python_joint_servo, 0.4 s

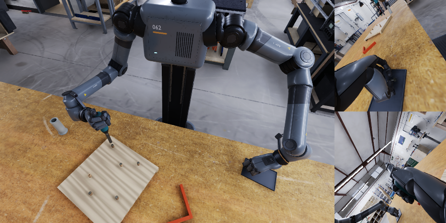R joints -7 20 11 105 127 -80 9, 431 -165 1042, -39 89 24, 92 35 17, 0, tips 69 94 79, 24 40 80, 6 36 75, -12 29 66. L joints -6 77 -24 88 120 -52 -89, 384 466 769, 0 0 -100, -41 91 0, 2, tips 17 -34 108, 25 -60 109, 6 -44 75, -13 -40 67. Torso joints 707. Base. Camera 780 136 1542, -63 -15 -76, -25 97 2
right.servo_j([-0.123, 0.356, 0.200, 1.836, 2.219, -1.389, 0.162])
right.gripper.move(0.000)
right.move_thumb(0.069, 0.094, 0.079)
right.move_index(0.024, 0.040, 0.080)
right.move_middle(0.006, 0.036, 0.075)
right.move_ring(-0.012, 0.029, 0.066)
left.servo_j([-0.097, 1.344, -0.415, 1.528, 2.100, -0.911, -1.561])
left.gripper.move(0.002)
left.move_thumb(0.017, -0.034, 0.108)
left.move_index(0.025, -0.060, 0.109)
left.move_middle(0.006, -0.044, 0.075)
left.move_ring(-0.013, -0.040, 0.067)
torso.move(0.707)
base.move(0.000, 0.000, 0.000)

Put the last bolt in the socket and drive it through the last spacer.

right.servo_j([-0.123, 0.359, 0.199, 1.841, 2.216, -1.388, 0.162])
right.move_thumb(0.066, 0.095, 0.079)
right.move_index(0.024, 0.040, 0.075)
right.move_middle(0.006, 0.038, 0.070)
right.move_ring(-0.012, 0.032, 0.061)
left.servo_j([-0.083, 1.319, -0.426, 1.501, 2.087, -0.916, -1.572])
left.move_index(0.025, -0.059, 0.109)
left.move_middle(0.006, -0.044, 0.076)
left.move_ring(-0.013, -0.040, 0.068)
